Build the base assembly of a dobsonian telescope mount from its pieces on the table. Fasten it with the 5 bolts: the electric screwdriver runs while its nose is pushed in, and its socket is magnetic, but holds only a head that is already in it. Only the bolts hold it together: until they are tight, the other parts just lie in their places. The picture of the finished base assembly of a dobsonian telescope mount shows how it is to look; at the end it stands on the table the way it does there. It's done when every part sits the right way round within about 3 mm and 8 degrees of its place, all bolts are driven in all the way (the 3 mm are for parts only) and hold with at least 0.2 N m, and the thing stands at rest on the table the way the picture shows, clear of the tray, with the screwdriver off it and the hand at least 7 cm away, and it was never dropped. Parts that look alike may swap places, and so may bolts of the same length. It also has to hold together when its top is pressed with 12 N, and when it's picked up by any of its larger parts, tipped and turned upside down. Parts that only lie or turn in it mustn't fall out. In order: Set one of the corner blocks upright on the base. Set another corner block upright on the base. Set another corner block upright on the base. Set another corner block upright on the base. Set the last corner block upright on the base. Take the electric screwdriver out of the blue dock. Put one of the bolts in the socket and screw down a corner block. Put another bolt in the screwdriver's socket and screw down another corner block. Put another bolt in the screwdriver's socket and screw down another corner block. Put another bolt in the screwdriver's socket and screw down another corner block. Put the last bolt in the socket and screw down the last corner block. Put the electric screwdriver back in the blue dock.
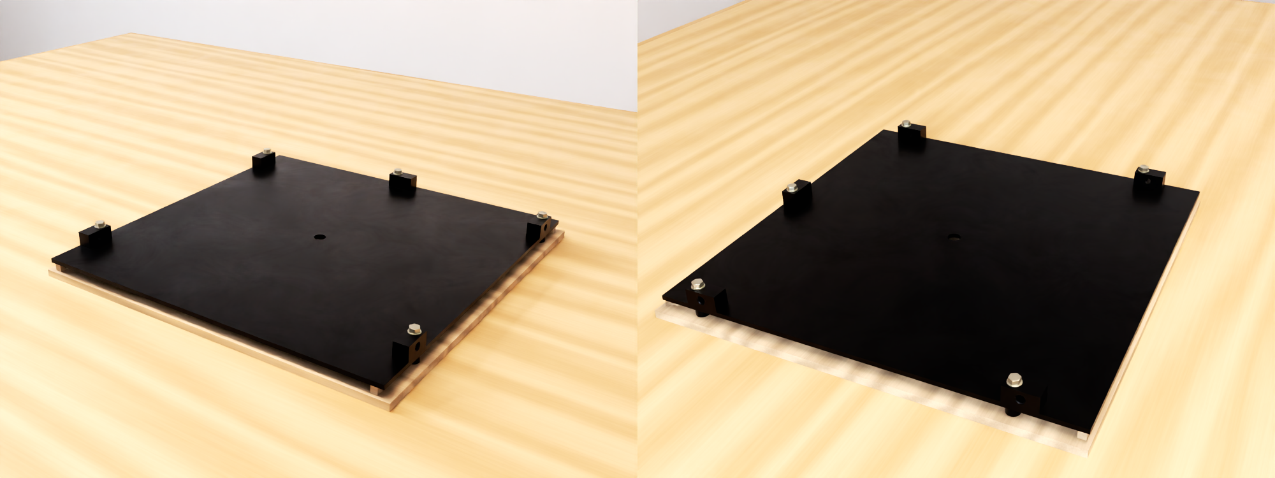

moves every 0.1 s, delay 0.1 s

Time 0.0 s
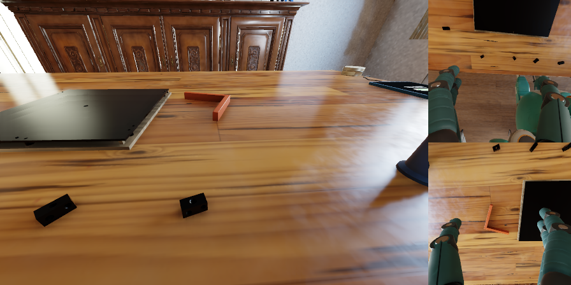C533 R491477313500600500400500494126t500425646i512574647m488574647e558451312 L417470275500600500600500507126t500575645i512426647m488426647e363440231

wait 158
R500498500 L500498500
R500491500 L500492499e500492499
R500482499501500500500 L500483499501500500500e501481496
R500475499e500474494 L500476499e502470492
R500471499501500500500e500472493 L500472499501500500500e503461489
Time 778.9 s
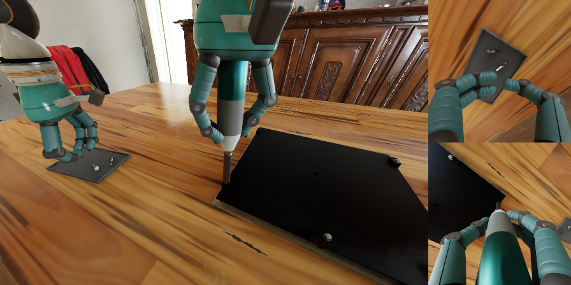C533 R505523298498600500402498481023t500478645i512519646m488518646e581474297 L430548315500600500519500402009t500514629i512488630m488487630e381461267

hold
R500504500
hold
hold
hold
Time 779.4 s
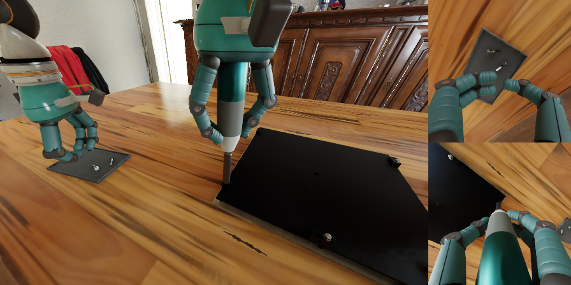C533 R505524298498600500402498481023t500478645i512519646m488518646e581475297 L430548315500600500519500402009t500514629i512488630m488487630e381461267

hold
hold
R500504500
hold
hold
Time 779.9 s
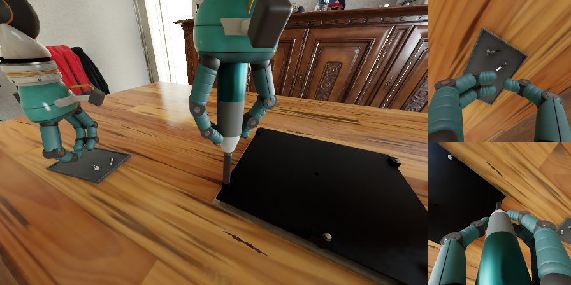C533 R505524298498600500402498481023t500478645i512519646m488518646e581475297 L430548315500600500519500402009t500514629i512488630m488487630e381461267

hold
hold
R500504500
hold
hold
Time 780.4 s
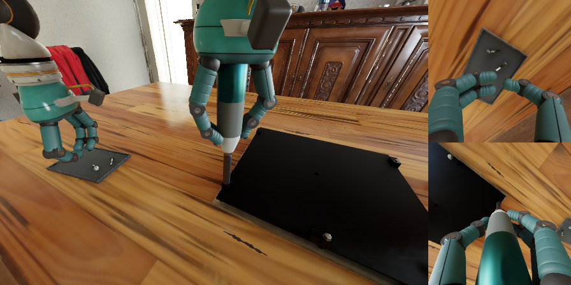C533 R505524298498600500402498481023t500478645i512519646m488518646e581475297 L430548315500600500519500402009t500514629i512488630m488487630e381461267

hold
hold
R500504500
hold
hold
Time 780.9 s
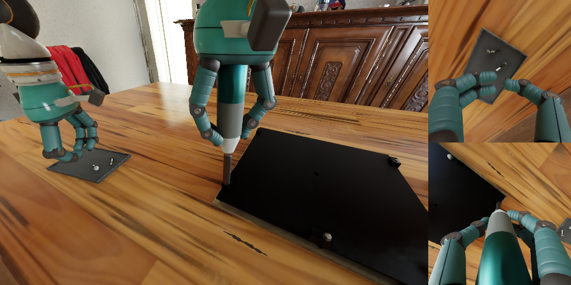C533 R505524298498600500402498481023t500478645i512519646m488518646e581475297 L430548315500600500519500402009t500514629i512488630m488487630e381461267

hold
hold
R500504500
hold
hold
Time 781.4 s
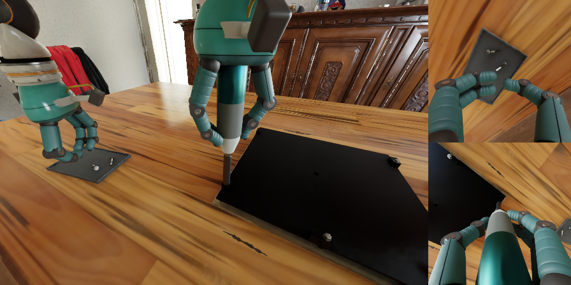C533 R505524298498600500402498480023t500478645i512519646m488518646e581475297 L430548315500600500519500402009t500514629i512488630m488487630e381461267

hold
hold
hold
hold
hold
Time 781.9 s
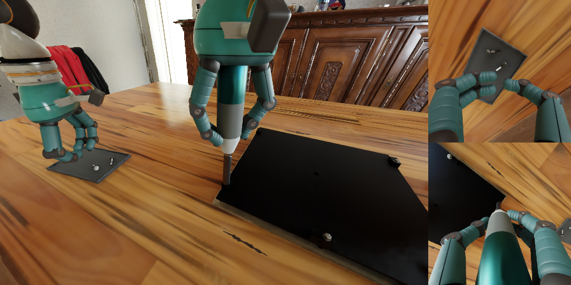C533 R505524298498600500402498481023t500478645i512519646m488518646e581475297 L430548315500600500519500402009t500514629i512488630m488487630e381461267

Re497522496
hold
hold
hold
hold
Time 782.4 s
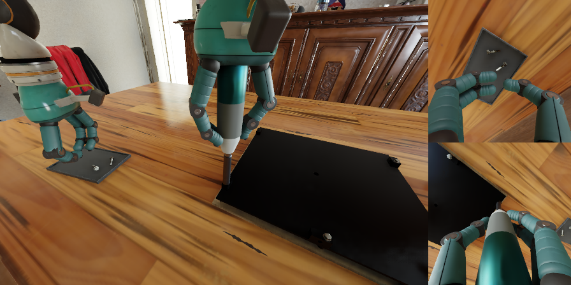C533 R505524298498600500402498481023t500478645i512519646m488518646e580480296 L430548315500600500519500402009t500514629i512488630m488487630e381461267

hold
hold
hold
hold
hold
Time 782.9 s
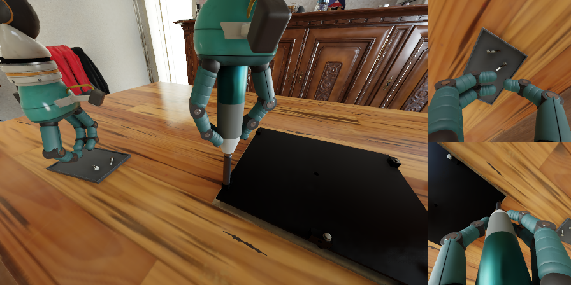C533 R505525298498600500402498481023t500478645i512519646m488518646e580480296 L430548315500600500519500402009t500514629i512488630m488487630e381461267

hold
hold
hold
hold
hold
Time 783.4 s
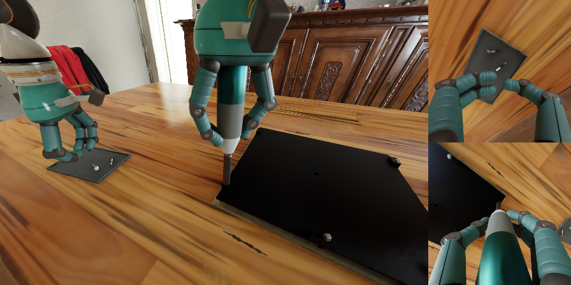C533 R505525298498600500402498481023t500478645i512519646m488518646e580480296 L430548315500600500519500402009t500514629i512488630m488487630e381461267

hold
hold
hold
hold
hold
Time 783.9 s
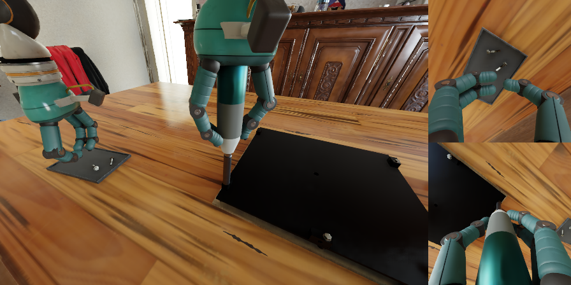C533 R505525298498600500402498481023t500478645i512519646m488518646e580480296 L430548315500600500519500402009t500514629i512488630m488487630e381461267

hold
hold
hold
hold
hold
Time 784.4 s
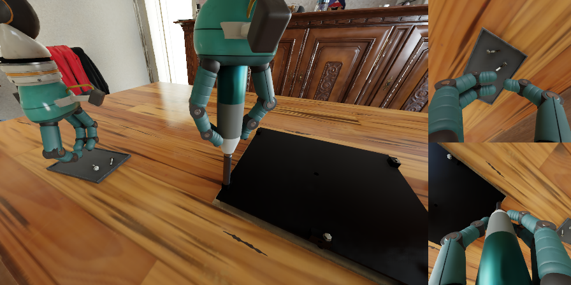C533 R505525298498600500402498481023t500478645i512519646m488518646e580480296 L430548315500600500519500402009t500514629i512488630m488487630e381461267

hold
hold
hold
hold
hold
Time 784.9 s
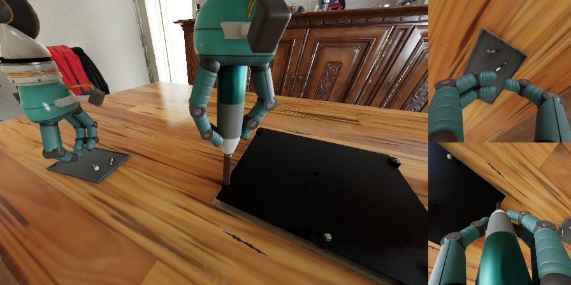C533 R505525298498600500402498481023t500478645i512519646m488518646e580480296 L430548315500600500519500402009t500514629i512488630m488487630e381461267

hold
hold
hold
hold
hold
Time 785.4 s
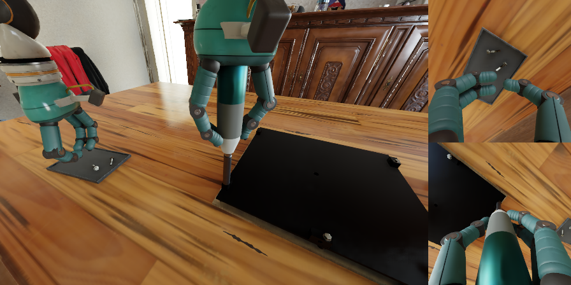C533 R505525298498600500402498481023t500478645i512519646m488518646e580480296 L430548315500600500519500402009t500514629i512488630m488487630e381461267

hold
hold
hold
hold
hold
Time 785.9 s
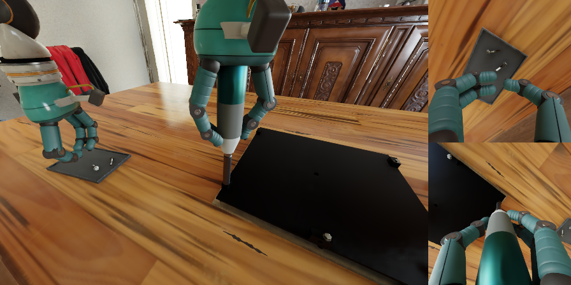C533 R505525298498600500402498481023t500478645i512519646m488518646e580480296 L430548315500600500519500402009t500514629i512488630m488487630e381461267

hold
hold
hold
hold
hold
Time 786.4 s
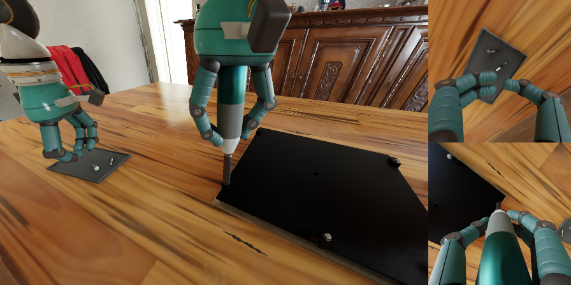C533 R505525298498600500402498481023t500478645i512519646m488518646e580480296 L430548315500600500519500402009t500514629i512488630m488487630e381461267

hold
hold
hold
hold
hold
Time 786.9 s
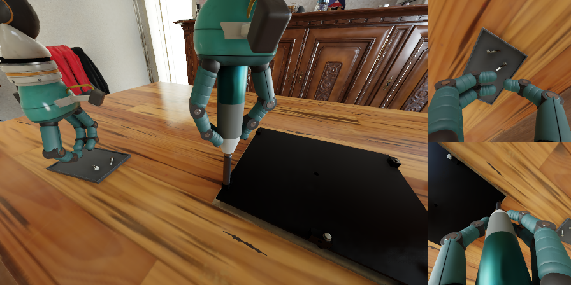C533 R505525298498600500402498481023t500478645i512519646m488518646e580480296 L430548315500600500519500402009t500514629i512488630m488487630e381461267

hold
hold
hold
hold
hold
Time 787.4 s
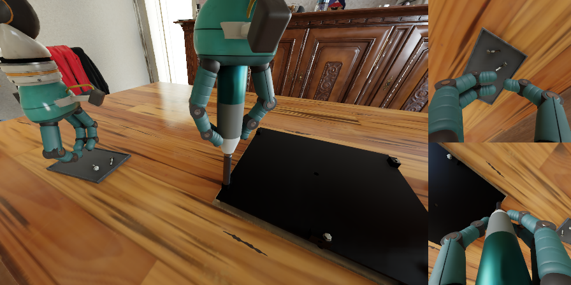C533 R505525298498600500402498481023t500478645i512519646m488518646e580480296 L430548315500600500519500402009t500514629i512488630m488487630e381461267

hold
hold
hold
hold
hold
